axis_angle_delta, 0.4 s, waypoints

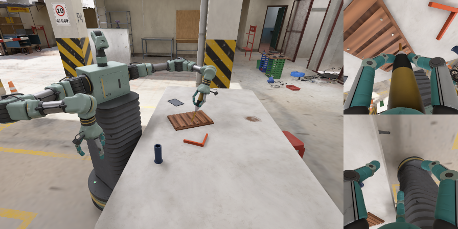R 411 -339 170, -1 0 -100, -100 7 1, 96, tips 0 -56 147, 48 28 147, -49 28 147. L 513 409 164, -11 -34 -93, 81 -58 11, 30, tips 0 25 145, 17 -11 146, -20 -12 146. Base. Camera 1095 -630 702, -55 69 -47, 78 62 0

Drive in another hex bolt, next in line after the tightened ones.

right position: 0.0 0.0 0.0; rotation: 0.25 0.96 0.12 0.7; gripper: 9.6; thumb: 0.0 0.0 0.0; index: 0.0 0.0 0.0; middle: 0.0 0.0 0.0
left position: -0.5 -0.8 1.8; rotation: 0.88 -0.47 0.00 17.4; gripper: 1.5; thumb: 0.0 -3.2 -1.9; index: -3.7 2.1 -3.2; middle: 3.8 2.3 -3.1
base: 0.0 0.0 0.0
